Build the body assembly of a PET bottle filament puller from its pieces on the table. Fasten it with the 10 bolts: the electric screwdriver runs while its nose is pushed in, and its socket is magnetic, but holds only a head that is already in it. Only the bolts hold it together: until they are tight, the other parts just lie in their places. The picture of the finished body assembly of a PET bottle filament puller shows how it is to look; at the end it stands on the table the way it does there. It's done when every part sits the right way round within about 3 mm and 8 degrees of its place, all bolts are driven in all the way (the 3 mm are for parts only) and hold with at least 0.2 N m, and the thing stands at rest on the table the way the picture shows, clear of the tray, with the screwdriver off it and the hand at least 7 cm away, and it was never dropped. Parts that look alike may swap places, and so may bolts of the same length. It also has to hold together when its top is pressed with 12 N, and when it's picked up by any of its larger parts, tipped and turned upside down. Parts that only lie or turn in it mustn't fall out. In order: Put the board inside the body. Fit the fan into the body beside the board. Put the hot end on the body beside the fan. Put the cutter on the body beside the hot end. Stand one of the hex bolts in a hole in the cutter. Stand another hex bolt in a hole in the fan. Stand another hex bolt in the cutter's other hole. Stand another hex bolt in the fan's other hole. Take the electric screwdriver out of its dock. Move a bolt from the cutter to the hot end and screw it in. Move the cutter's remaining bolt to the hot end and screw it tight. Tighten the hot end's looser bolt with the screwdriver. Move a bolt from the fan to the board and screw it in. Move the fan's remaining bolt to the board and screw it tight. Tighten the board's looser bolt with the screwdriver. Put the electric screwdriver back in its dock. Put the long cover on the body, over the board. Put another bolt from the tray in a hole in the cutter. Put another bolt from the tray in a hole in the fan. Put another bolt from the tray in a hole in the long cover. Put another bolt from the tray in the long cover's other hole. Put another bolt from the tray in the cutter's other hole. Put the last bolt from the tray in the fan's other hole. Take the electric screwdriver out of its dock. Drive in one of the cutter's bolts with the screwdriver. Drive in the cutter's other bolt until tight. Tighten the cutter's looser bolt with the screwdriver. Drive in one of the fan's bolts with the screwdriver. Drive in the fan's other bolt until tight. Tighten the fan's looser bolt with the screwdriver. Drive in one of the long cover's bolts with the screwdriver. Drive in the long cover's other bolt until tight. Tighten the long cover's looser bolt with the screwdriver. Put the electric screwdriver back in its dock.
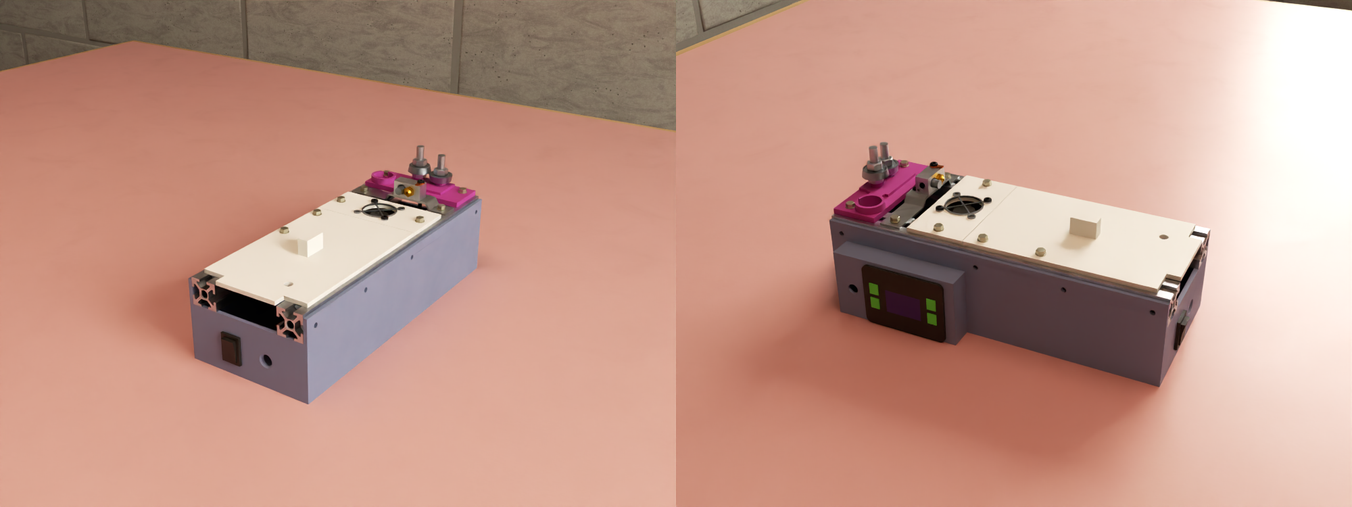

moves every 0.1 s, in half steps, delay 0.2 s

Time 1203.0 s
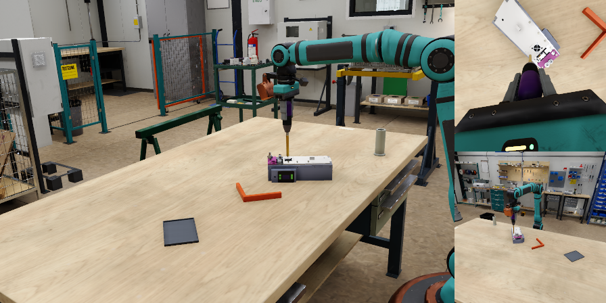C517 R549594651501600499440500420035

R502506496
hold
R500504497
hold
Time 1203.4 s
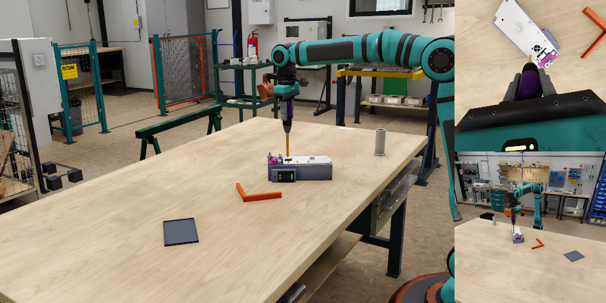C517 R549594651501600499440500420035

hold
hold
hold
hold
